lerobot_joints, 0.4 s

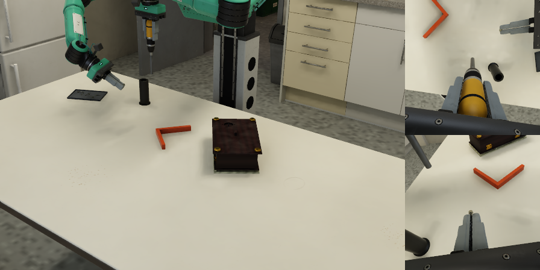R joints 68 41 -97 87 -43 54 -92, 539 -89 137, -29 78 -55, 94 33 -3, 2. L joints 84 19 -81 114 88 -98 95, 445 -10 324, 0 -1 -100, 0 -100 1, 30. Torso joints 715. Base. Camera 1821 1258 860, -71 -53 -45, -60 80 1
{"right_j1.pos": 68.5, "right_j2.pos": 41.4, "right_j3.pos": -97.1, "right_j4.pos": 87.1, "right_j5.pos": -43.0, "right_j6.pos": 54.0, "right_j7.pos": -91.8, "right_grip.pos": 2, "left_j1.pos": 84.3, "left_j2.pos": 18.7, "left_j3.pos": -81.2, "left_j4.pos": 114.5, "left_j5.pos": 87.7, "left_j6.pos": -98.2, "left_j7.pos": 95.3, "left_grip.pos": 27, "t1.pos": 715.0, "forward.pos": 0.0, "left.pos": 0.0, "turn_left.pos": 0.0}

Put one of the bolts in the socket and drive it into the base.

{"right_j1.pos": 59.3, "right_j2.pos": 29.7, "right_j3.pos": -88.4, "right_j4.pos": 76.4, "right_j5.pos": -31.7, "right_j6.pos": 56.4, "right_j7.pos": -101.5, "right_grip.pos": 0, "left_j1.pos": 85.9, "left_j2.pos": 30.3, "left_j3.pos": -79.6, "left_j4.pos": 113.4, "left_j5.pos": 90.0, "left_j6.pos": -98.8, "left_j7.pos": 83.0, "left_grip.pos": 18, "t1.pos": 715.3, "forward.pos": 0.0, "left.pos": -0.1, "turn_left.pos": 0.0}
